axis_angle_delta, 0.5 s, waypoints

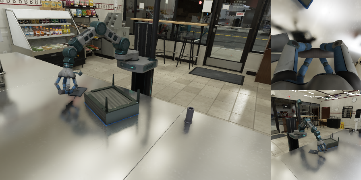R 783 -24 830, 33 12 -94, 87 -42 25, 43, tips 0 -32 156, 31 0 156, 0 31 156, -30 0 155. Base. Camera 1423 970 1358, -76 -50 -41, -57 82 5

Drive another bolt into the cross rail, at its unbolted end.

position: -0.1 -0.1 -0.8; rotation: -0.55 0.59 0.59 0.1; gripper: 3.0; thumb: 0.1 1.9 -0.8; index: -3.6 0.1 -2.1; middle: 0.8 -3.3 -1.8; ring: 2.8 0.1 -1.5
base: 0.0 0.0 0.0
